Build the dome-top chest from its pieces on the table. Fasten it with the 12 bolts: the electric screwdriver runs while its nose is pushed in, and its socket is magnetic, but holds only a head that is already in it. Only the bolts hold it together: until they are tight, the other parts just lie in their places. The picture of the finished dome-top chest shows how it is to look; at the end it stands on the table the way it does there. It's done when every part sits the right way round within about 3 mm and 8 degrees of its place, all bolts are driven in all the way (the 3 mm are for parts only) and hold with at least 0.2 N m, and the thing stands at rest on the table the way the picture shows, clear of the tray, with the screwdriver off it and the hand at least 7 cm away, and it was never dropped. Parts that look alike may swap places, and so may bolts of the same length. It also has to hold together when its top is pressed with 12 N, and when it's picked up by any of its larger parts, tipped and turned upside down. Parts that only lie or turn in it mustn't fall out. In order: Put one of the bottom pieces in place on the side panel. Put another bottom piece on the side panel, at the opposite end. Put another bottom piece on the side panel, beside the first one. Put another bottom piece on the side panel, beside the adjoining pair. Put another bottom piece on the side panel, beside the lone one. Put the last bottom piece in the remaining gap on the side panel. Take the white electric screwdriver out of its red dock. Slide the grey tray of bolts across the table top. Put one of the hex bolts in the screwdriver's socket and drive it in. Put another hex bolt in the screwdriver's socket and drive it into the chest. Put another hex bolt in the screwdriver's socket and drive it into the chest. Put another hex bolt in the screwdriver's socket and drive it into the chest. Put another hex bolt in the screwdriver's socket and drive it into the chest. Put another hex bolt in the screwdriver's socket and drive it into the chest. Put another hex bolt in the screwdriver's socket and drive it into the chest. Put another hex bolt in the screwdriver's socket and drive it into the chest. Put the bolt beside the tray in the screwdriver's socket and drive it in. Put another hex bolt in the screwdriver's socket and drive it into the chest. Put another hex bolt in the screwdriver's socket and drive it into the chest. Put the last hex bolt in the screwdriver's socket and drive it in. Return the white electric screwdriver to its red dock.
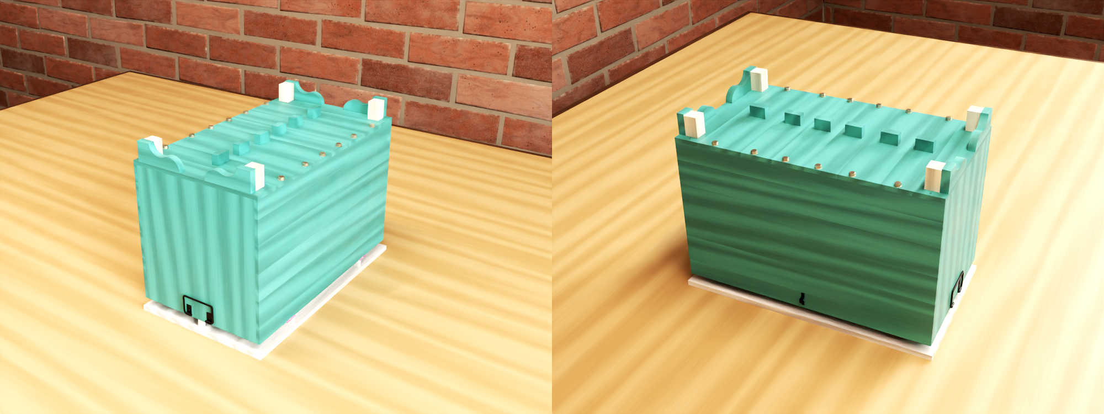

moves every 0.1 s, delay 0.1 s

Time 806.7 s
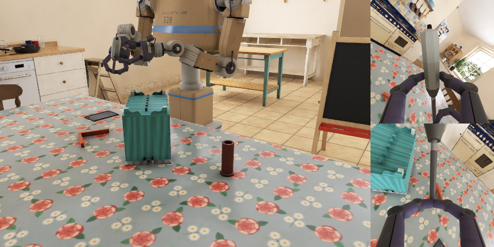C519 R420557579483570431405469492000t500495630i500506630e438552675 L431533553406502466477423559023t500520645i500480646e543555603

R501499500
hold
hold
hold
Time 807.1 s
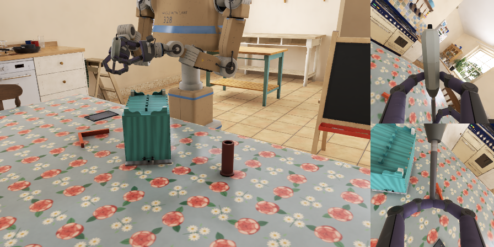C519 R419558579483570431405469492000t500495630i500506630e438552676 L431533553406501466477423560023t500520645i500480646e543555604

hold
hold
hold
Le493499510
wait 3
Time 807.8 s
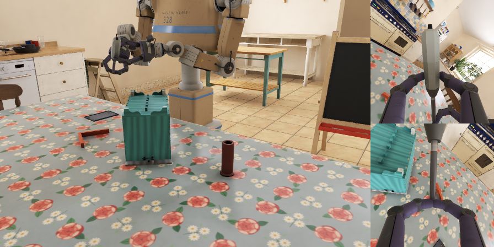C519 R419558579483570431405469492000t500495630i500506630e438552676 L431533553406501466477423559023t500520645i500480646e541554606

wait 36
Rt500502499i500496498
Rt500501499i500499499
Rt500499500i500501500
Rt500496500i500503500
Rt500494500i500506500
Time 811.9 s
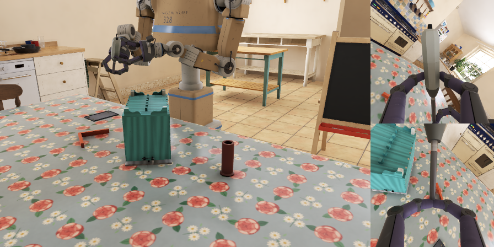C519 R419558579483570431405469492000t500493630i500507630e438552676 L431533553406501466477423559023t500520645i500480646e541554606

Rt500493500
Rt500494500
hold
R501498501500501500500t500497501 L501498501
